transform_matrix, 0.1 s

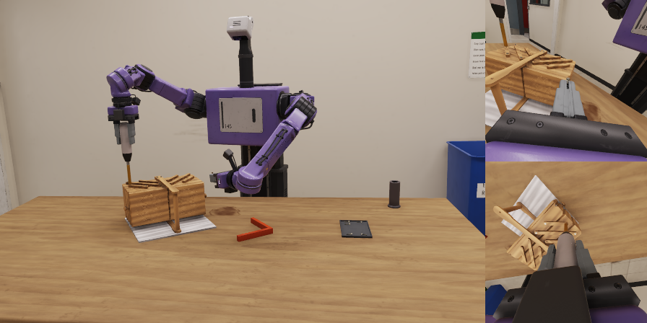R 599 -240 1073, 0 0 -100, 26 -97 0, 35. L 515 59 936, -49 -86 -15, -87 50 0, 2. Base. Camera 1859 765 1324, -89 -39 -21, -40 92 -4
right matrix: 0.966 0.258 0.003 0.599 0.258 -0.966 -0.001 -0.240 0.003 0.002 -1.000 1.073; gripper: 0.035
left matrix: -0.075 -0.866 -0.494 0.515 -0.129 0.500 -0.857 0.059 0.989 0.000 -0.149 0.936; gripper: 0.002
base: 0.000 0.000 0.000

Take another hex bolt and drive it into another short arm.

right matrix: 0.966 0.258 0.004 0.598 0.258 -0.966 0.000 -0.240 0.004 0.001 -1.000 1.073; gripper: 0.001
left matrix: -0.075 -0.866 -0.494 0.514 -0.128 0.500 -0.857 0.060 0.989 -0.001 -0.149 0.937; gripper: 0.000
